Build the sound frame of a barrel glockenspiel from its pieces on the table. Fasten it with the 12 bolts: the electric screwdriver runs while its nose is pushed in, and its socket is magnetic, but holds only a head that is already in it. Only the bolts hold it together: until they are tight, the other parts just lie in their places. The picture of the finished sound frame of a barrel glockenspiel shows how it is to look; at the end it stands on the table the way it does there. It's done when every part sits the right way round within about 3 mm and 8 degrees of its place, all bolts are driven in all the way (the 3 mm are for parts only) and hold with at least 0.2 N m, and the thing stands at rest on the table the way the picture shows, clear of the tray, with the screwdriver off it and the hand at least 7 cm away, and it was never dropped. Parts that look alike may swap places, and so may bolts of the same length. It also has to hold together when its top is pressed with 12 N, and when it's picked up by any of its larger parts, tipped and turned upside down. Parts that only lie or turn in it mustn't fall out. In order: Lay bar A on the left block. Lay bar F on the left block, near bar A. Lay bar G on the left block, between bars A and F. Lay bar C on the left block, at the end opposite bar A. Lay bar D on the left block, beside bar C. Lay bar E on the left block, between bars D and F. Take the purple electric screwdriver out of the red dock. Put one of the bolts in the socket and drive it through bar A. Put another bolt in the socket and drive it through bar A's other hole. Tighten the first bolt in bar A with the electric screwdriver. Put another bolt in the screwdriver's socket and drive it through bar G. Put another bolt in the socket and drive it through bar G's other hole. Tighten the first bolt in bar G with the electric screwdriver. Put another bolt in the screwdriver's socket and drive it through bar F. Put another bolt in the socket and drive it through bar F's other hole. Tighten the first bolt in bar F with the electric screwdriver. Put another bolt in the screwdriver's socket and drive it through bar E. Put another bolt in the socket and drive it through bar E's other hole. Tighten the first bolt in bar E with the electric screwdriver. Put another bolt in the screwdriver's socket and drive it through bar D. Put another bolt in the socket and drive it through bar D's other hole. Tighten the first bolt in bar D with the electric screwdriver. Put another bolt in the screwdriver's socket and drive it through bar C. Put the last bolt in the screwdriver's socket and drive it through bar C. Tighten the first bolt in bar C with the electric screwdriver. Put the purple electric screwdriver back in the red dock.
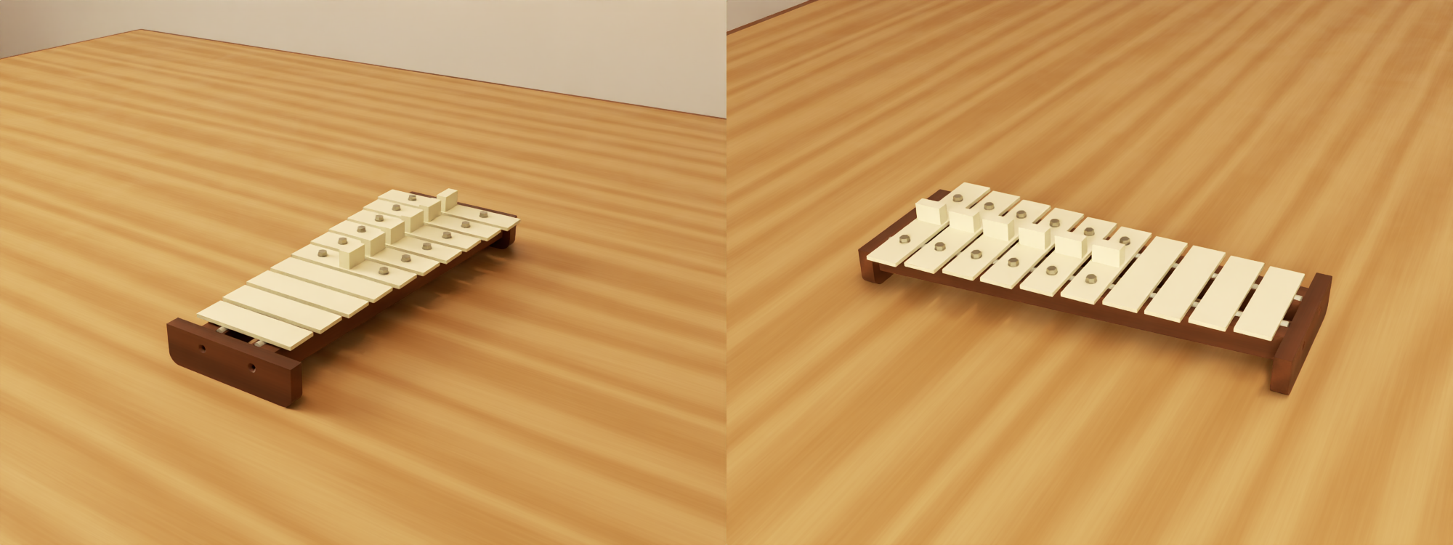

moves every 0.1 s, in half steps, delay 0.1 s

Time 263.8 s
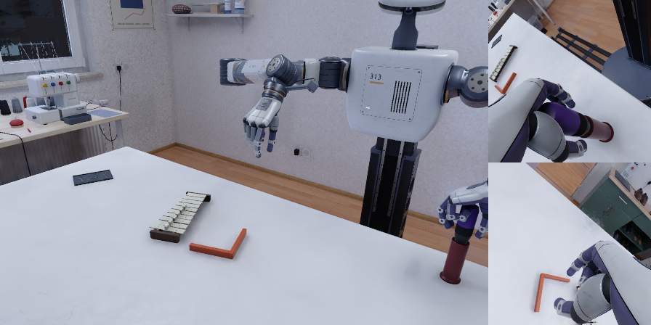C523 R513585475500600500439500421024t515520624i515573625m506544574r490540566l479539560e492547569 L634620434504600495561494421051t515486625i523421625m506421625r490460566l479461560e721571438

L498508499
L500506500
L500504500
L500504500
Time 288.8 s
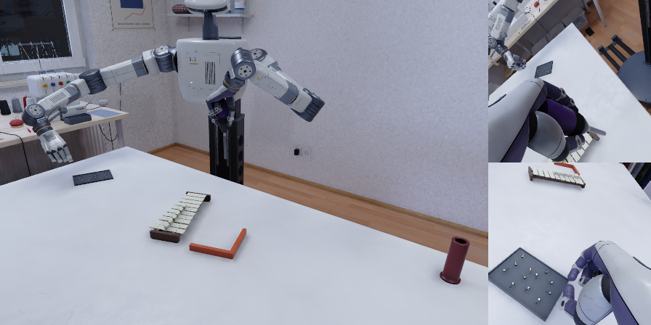C523 R329639580526595519561500421000t517536606i518558608m506544574r490540566l479539560e333572657 L483585547504600497580495440028t516478624i524434625m507436625r490457556l478459551e559575566

R497520501
R500510500
R497506501
hold
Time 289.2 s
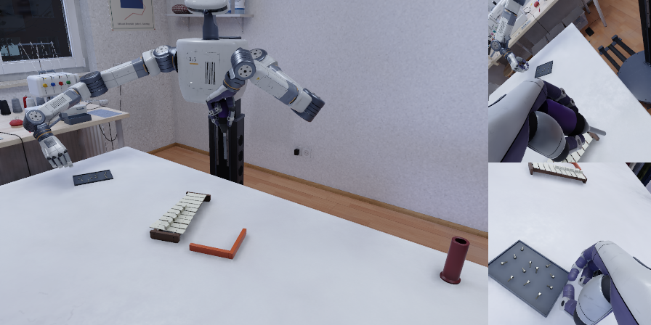C523 R328643580525595519561500421000t517536606i518558608m506544574r490540566l479539560e334573656 L483585547504600497580495440028t516478624i524434625m507436625r490457556l478459551e559575566

hold
hold
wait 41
R504490500
R511474500
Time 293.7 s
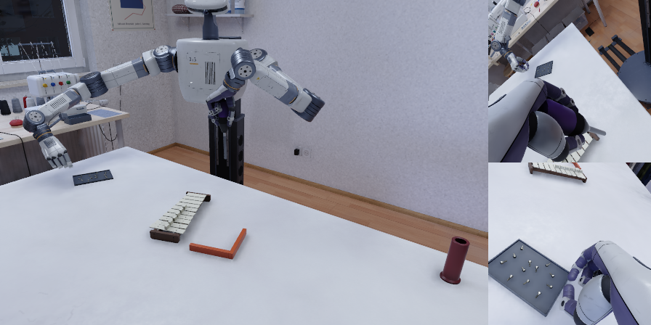C523 R328643580525595519561500421000t517536606i518558608m506544574r490540566l479539560e333573656 L483586547504600497580495440028t516478624i524434625m507436625r490457556l478459551e559575566

R524460495e488474519
R544450489
R565446487
R583446486
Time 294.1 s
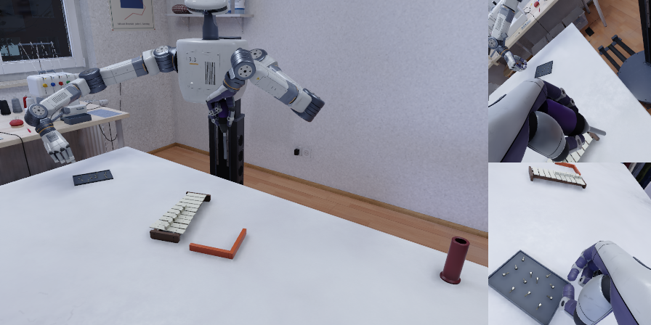C523 R335634579525595519561500421000t517536606i518558608m506544574r490540566l479539560e331568661 L483586547504600497580495440028t516478624i524434625m507436625r490457556l478459551e559575566

R593452486
R598456486
R587466490500506500500
R567480497500518500500
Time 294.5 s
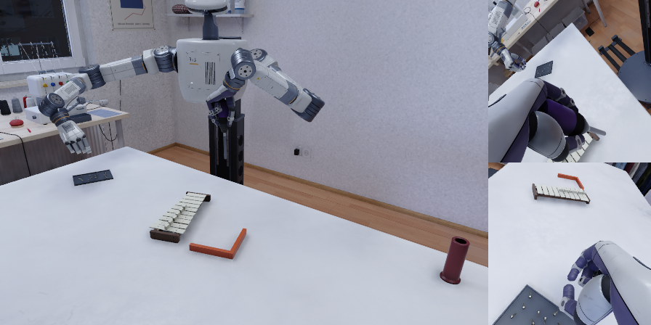C523 R355624576525595519561500421000t517536606i518558608m506544574r490540566l479539560e330565664 L483585547504600497580495440028t516478624i524434625m507436625r490457556l478459551e559575566

R544492504501528498500e493484530
R523500508499534497500
R509502508498536499500
R502506510500538500500
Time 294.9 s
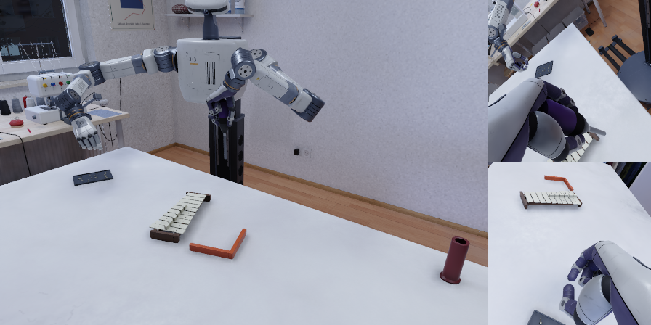C523 R363622576529595514543500410000t517536606i518558608m506544574r490540566l479539560e328562671 L483585547504600497580495440028t516478624i524434625m507436625r490457556l478459551e559575566

R498510510500538500500
R493512512500538500500
R488512512500538500500
R485514515500538500500
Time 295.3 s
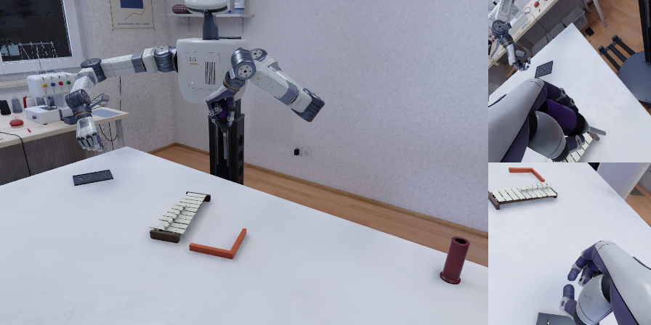C523 R363624578531595505516500401000t517536606i518558608m506544574r490540566l479539560e328560679 L483586547504600497580495440028t516478624i524434625m507436625r490457556l478459551e559575566

R482518516500538500500
R480518515500538500500
R478518515500538500500
R476518516500538500500
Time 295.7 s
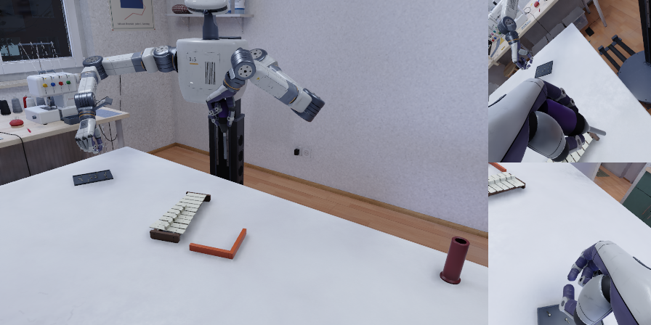C523 R359628581531595496488500401000t517536606i518558608m506544574r490540566l479539560e328559684 L483585547504600497580495440028t516478624i524434625m507436625r490457556l478459551e559575566

R470520518500538500500
R468522519500538500500
R466526518500540500500
R466526518500540500500
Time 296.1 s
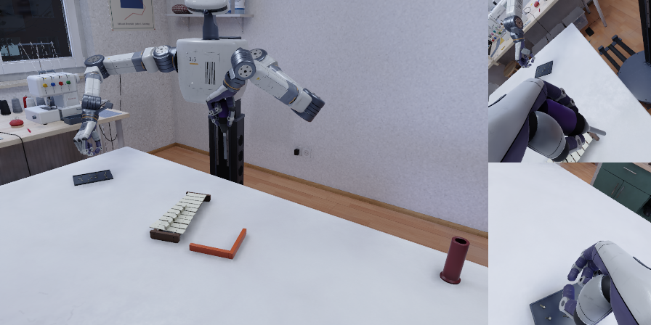C523 R352632584529595488460500408000t517536606i518558608m506544574r490540566l479539560e329559689 L483585547504600497580495440028t516478624i524435625m507436625r490457556l478459551e559575566

R464526517500538500500
R463528519500538500500
R463530519500538500500
R462530516500538500500
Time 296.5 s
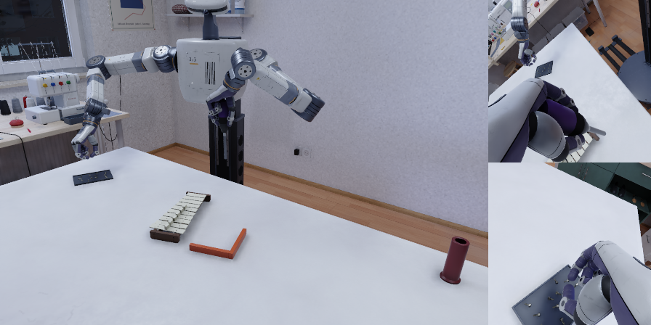C523 R344638587525595480436500423000t517536606i518558608m506544574r490540566l479539560e329561691 L483586547504600497580495440028t516478624i524435625m507436625r490457556l478459551e559575566

R462532516500538500500 Li497516495
R465534515500538500500e500512489
R468536514499536502500
R474532510499532502500
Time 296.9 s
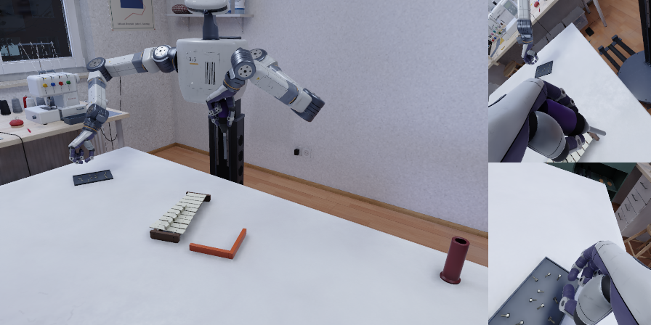C523 R336645590518595474417500444000t517536606i518558608m506544574r490540566l479539560e329564689 L483586547504600497580495440028t516478624i524434625m507436625r490457556l478459551e559575566

R482528512500526500500
R488522508500520500500
R493520506500514500500
R495518502
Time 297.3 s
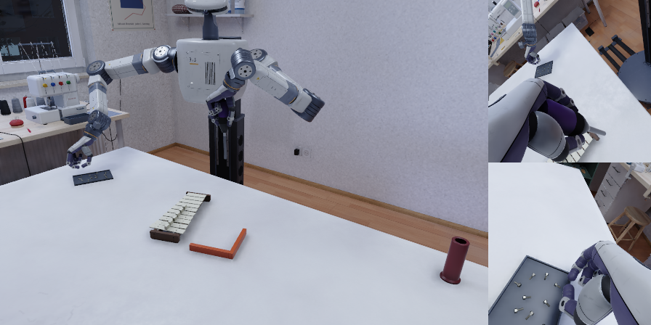C523 R332651592513595470408500460000t517536606i518558608m506544574r490540566l479539560e330567688 L483585547504600497580495440028t516478624i524434625m507436625r490457556l478459551e559575566

R497514501502502501500
R497508501
R499504502
hold
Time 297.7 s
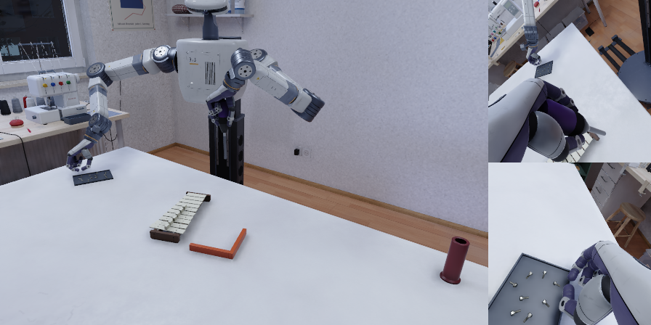C523 R331654592512595471408500462000t517536606i518558608m506544574r490540566l479539560e330568687 L483586547504600497580495440028t516478624i524434625m507436625r490457556l478459551e559575566

R500500500
hold
hold
hold
hold
hold
hold
hold
hold
hold
hold
hold
hold
hold
hold
hold
hold
hold
hold
Lt502468489
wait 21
Li498516495
hold
R500500500
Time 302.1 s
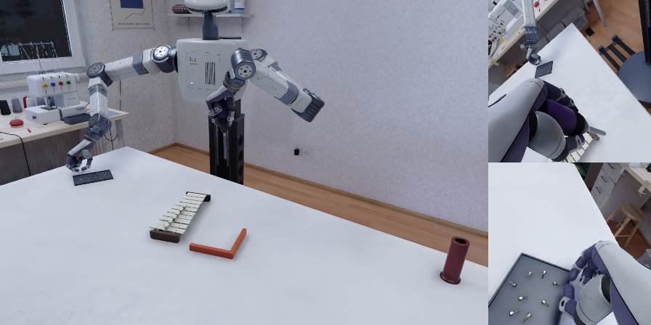C523 R331654592512595471408500462000t517536606i518558608m506544574r490540566l479539560e330568687 L483586547504600497580495440028t516478624i524434625m507436625r490457556l478459551e559575566

R502502496
R503504493
R506504487
R507506488
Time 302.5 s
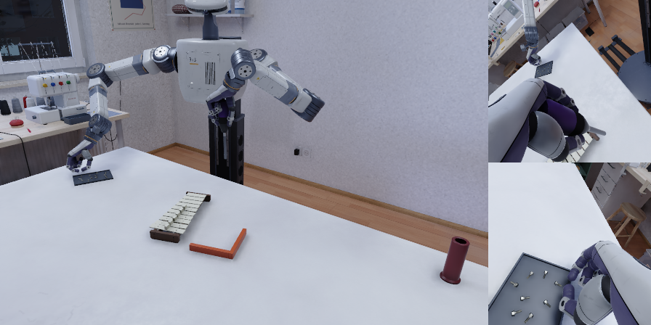C523 R332654591512595471408500462000t517536606i518558608m506544574r490540566l479539560e330569685 L483585547504600497580495440028t516478624i524434625m507436625r490457556l478459551e559575566

R506510492
R504512495
R502512496
R501510498
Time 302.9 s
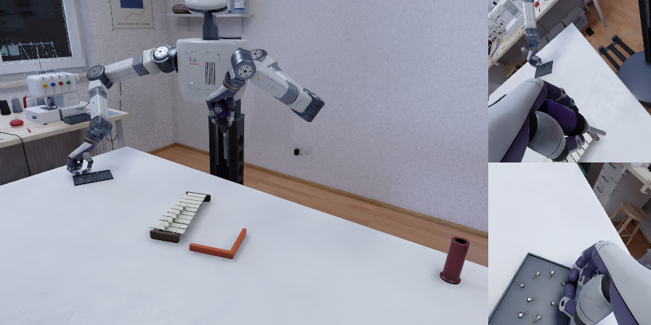C523 R333657590512595471408500462000t517536606i518558608m506544574r490540566l479539560e331571684 L483585547504600497580495440028t516478624i524434625m507436625r490457556l478459551e559575566

R500506500
hold
hold
hold
Lt503468489
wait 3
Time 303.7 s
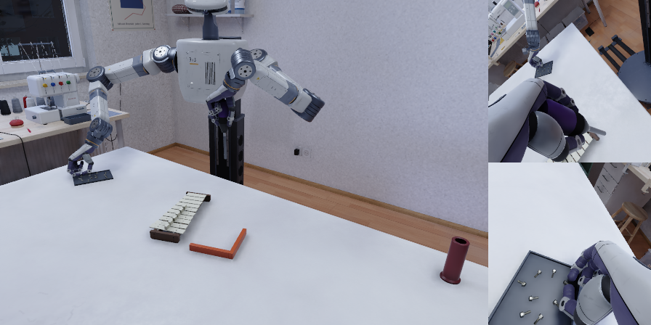C523 R333658589512595471408500462000t517536606i518558608m506544574r490540566l479539560e331572683 L483586547504600497580495440028t516478624i524434625m507436625r490457556l478459551e559575566

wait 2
R500502500
hold
R502502501
R501502503
R499502502
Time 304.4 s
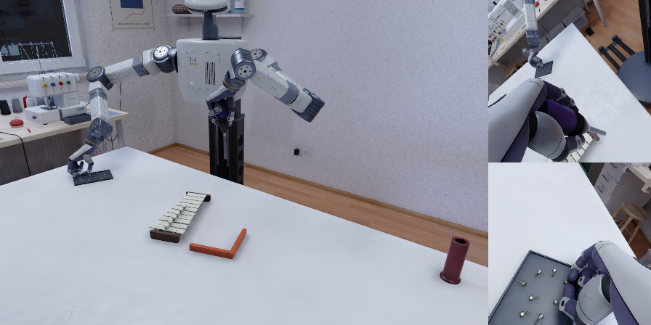C523 R333658589512595471408500462000t517536606i518558608m506544574r490540566l479539560e331572683 L483586547504600497580495440028t516478624i524434625m507436625r490457556l478459551e559575566

R500502500
R500502500
R500502500
hold
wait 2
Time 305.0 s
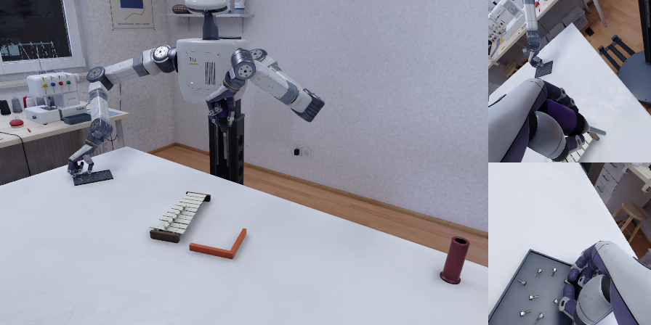C523 R333658589512595471408500462000t517536606i518558608m506544574r490540566l479539560e331572683 L483585547504600497580495440028t516478624i524434625m507436625r490457556l478459551e559575566

Re508518512
hold
hold
R500502500
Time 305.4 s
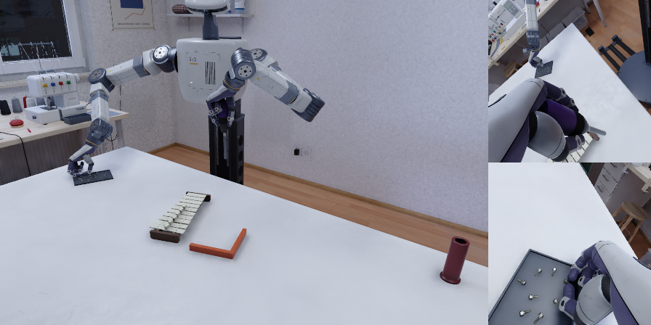C523 R333659590512595471408500462000t517536606i518557608m506544574r490540566l479539560e332575685 L483585547504600497580495440028t516478624i524434625m507436625r490457556l478459551e559575566

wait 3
R500504500
Rt500503500i500495500
R500502500
Ri501495500
Rt500503500i500497500
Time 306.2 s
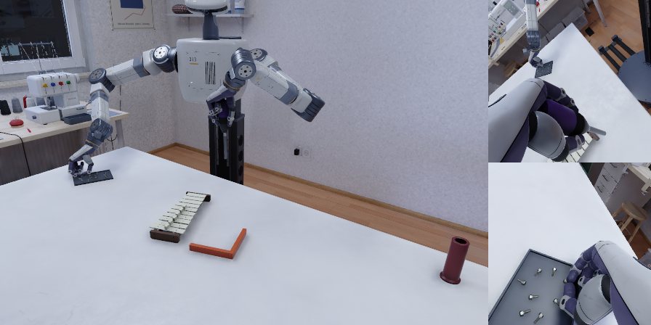C523 R333659589512595471408500462000t518539606i519553608m506543574r490540566l479539560e332575685 L483586547504600497580495440028t516478624i524434625m507436625r490457556l478459551e559575566

hold
Rt500499500i500499500
Rt500500499i500498499m500500499r500500498l500500499
Rm500500497r500500497l500500497e512528516
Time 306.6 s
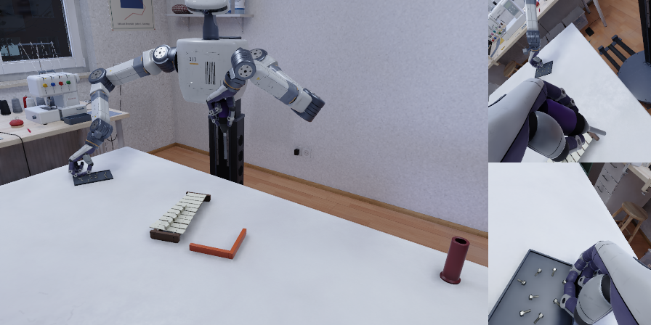C523 R333659589512595471408500462000t518539606i519552608m506543574r490540566l479539560e332575685 L483586547504600497580495440028t516478624i524434625m507436625r490457556l478459551e559575566

Rt500502499i500497499
Rm500500497r500500497
Rm500500497r500501498l500501498
Rr500501498
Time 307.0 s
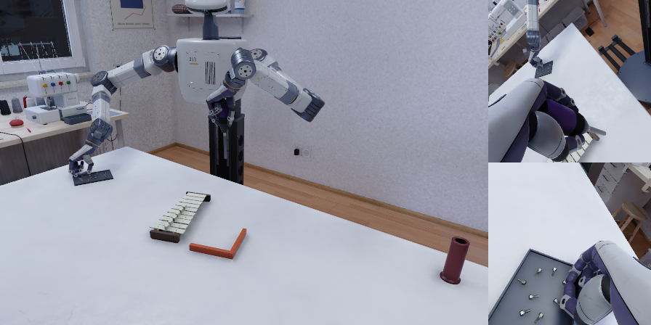C523 R333659589512595471408500462000t518539606i519552608m507544569r490541562l479540556e333578687 L483585547504600497580495440028t516478624i524434625m507436625r490457556l478459551e559575566

R500500500
R500496500
R499494502r500500499l500500499 Li497516494
R497492501
hold
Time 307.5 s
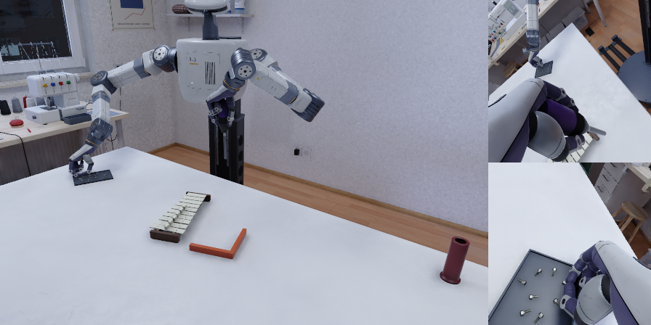C523 R333658590512595471408500462000t517539606i519552608m507544569r490541561l478540555e333577687 L483586547504600497580495440028t516478624i524435625m507436625r490457556l478459551e559575566

hold
hold
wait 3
Rt501504499i501497498
Rt501506497i501495496m500501498r500501498l500500499
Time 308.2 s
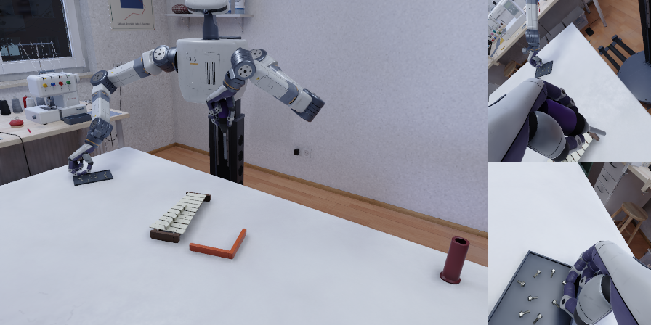C523 R333657590512595471408500462000t517539606i519552608m507544569r490541560l478540555e333577687 L483585547504600497580495440028t516478624i524434625m507436625r490457556l478459551e559575566

Rm500500497l500501498
Rt501506497i501494496r500501497
Rm500500497l500501498
Rr500501498l500501498
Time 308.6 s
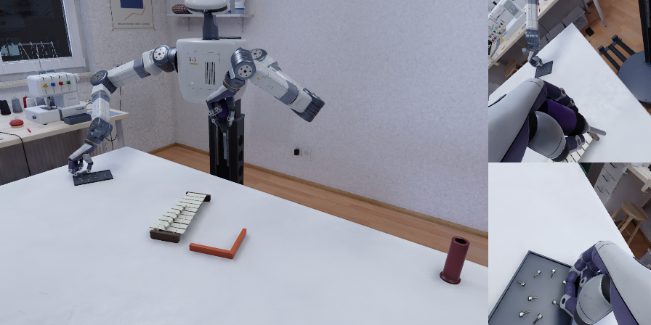C523 R333657590512595471408500462000t518539606i519552608m507544565r490542557l478541552e333577687 L483585547504600497580495440028t516478624i524434625m507436625r490457556l478459551e559575566

Rm500501498
Rm500501498r499501499
hold
Li498516495
hold
Rr500500499
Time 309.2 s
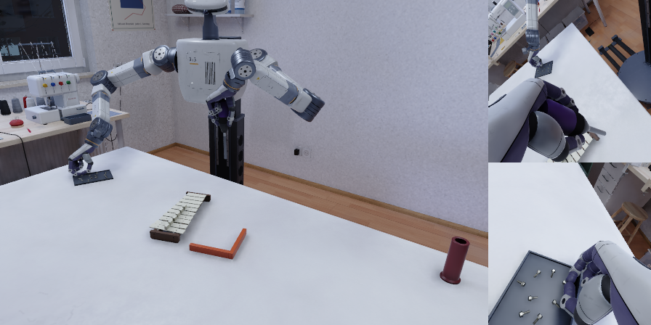C523 R333657590512595471408500462000t518539606i519552608m507545563r489543556l478542551e333577687 L483585547504600497580495440028t516478624i525435625m507436625r490457556l478459551e559575566

hold
Lt504468489
hold
Lm498517492
hold
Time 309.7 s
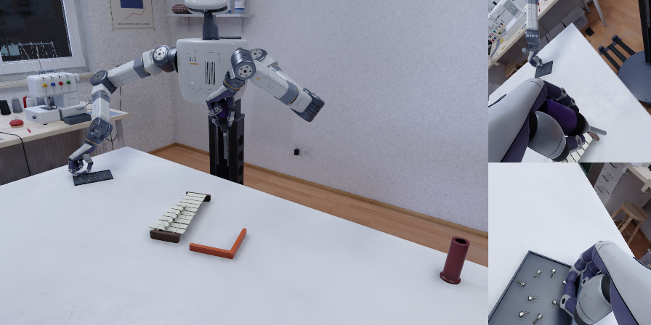C523 R333657590512595471408500462000t518539606i519552608m507545563r490543556l478542551e333577687 L483585547504600497580495440028t517478624i525435625m507436625r490457556l478459551e559575566

hold
Lm500515493
Lm501514493
hold
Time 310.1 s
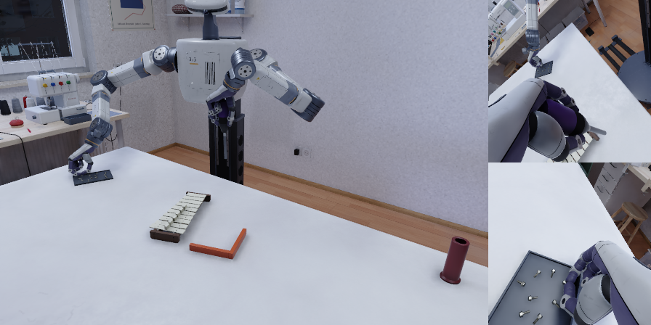C523 R333657590512595471408500462000t518539606i519552608m507545563r490543556l478542551e333577687 L483586547504600497580495440027t517478624i525434625m505437625r490457556l478459551e559575566

Lt502468489
hold
hold
hold
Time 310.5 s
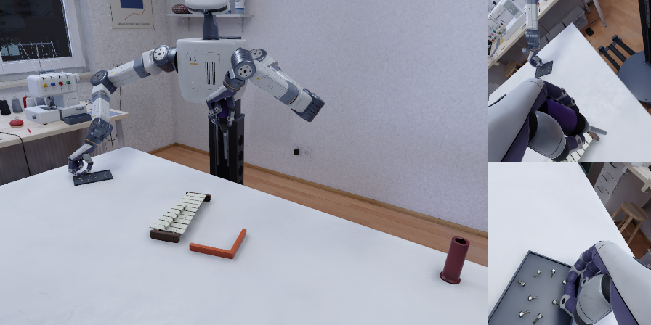C523 R333657590512595471408500462000t518539606i519552608m507545563r490543556l478542551e333577687 L483586547504600497580495440027t516478624i526435625m506437625r490457556l478459551e559575566

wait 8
R501490498t501511494i502490493m500500501r500500501l501499501 L499494502
R502474495498500499500t502517490i503484489 L497488503i496517494
R505460485493496497500t503519488i504483487 L490482502500496500500
R509456474485488494500i504482486 L481480503500490500500
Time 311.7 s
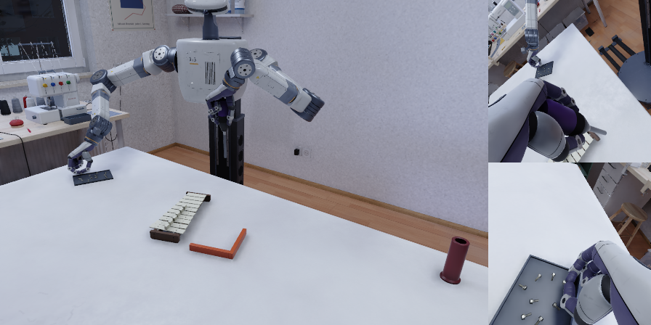C523 R334653588513594469408500461000t518540607i520552608m507545563r490543557l478541552e333575688 L482584547504600497580495441027t516478624i525434625m506437625r490457556l478459551e558575565

R514454463481482489500t503519487r500501499l500501499 L470480504500486500500
R521454452477478488500m500500499 L462480507499484502500
R528460447474476484500 L457480508499484502500
R530466446474476484500 L454482506501484503500
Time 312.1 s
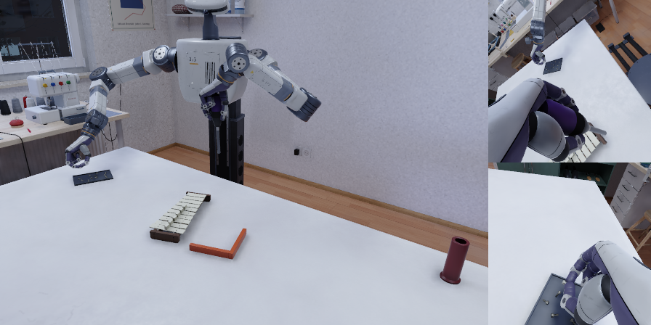C523 R339643578527586457415500447000t517540607i519552608m507545563r490543556l478542551e332573688 L475580548504600497587495450027t516478624i525434625m506437625r490457556l478459551e554574563

R535470445475476482500 L452484505502484501500
R539474447475476482500 L451486507500484500500
R543478451478478481500 L453488508499484502500
R546482455478478480500 L455490509499486502500
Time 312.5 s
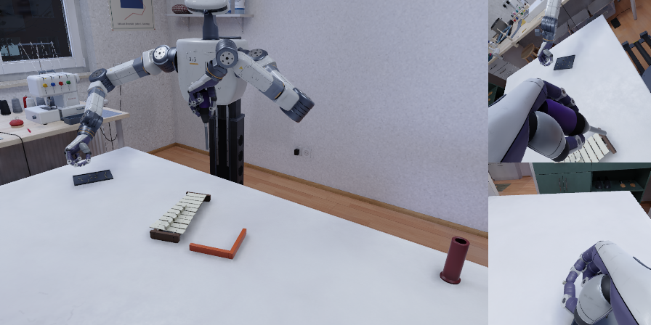C523 R348637566546573450426500433000t517540607i519552608m507545563r490543556l478542551e332575685 L464577549504600498592496461027t516478624i525434625m506437625r490457556l478459551e547574559

R552482457478476480500 L455490509499486502500
R554486462481476479500 L455492509499486502500
R557486464482476477500 L453492508499486502500
R558486467482478477500 L451494507500486500500
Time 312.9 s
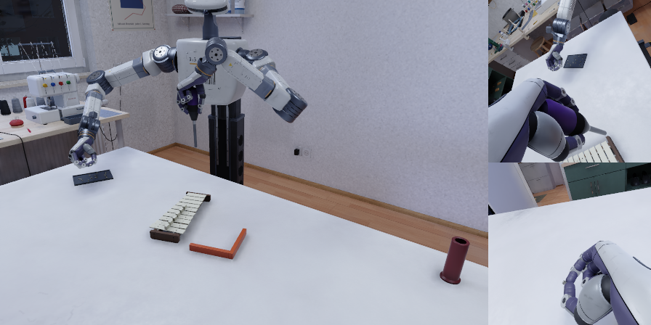C523 R360633558566557450439501421000t517540607i519552608m507545563r490543556l478542551e332575676 L454576551503600498596497471027t516478624i525434625m506437625r490457556l478459551e540573557

R563488471482478477500e498486445 L451494507500486500500t502468489
R564490478484478476500 L451494507499486502500
R568490484485476474500 L451494507499486502500
R574488486487476475500 L453494508499486502500
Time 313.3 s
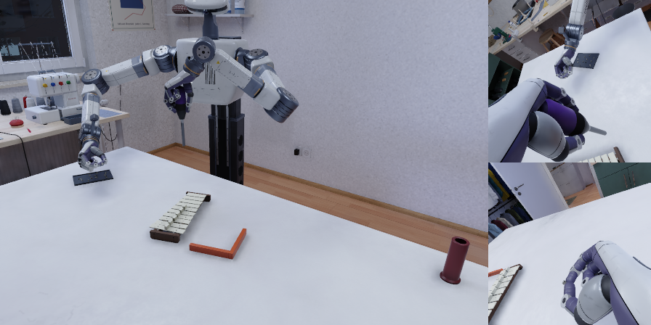C523 R375630553582537457454500411000t517540607i519552608m507545563r490543556l478542551e332573664 L444575552503600499598497481027t516478624i525434625m506437625r490457556l478459551e531572554

R577490490488476473500 L452494510499484502500
R577492494488478473500 L452494510499484502500
R579494500491476472500 L452496510499486502500
R579492504492476473500 L453498508499484502500
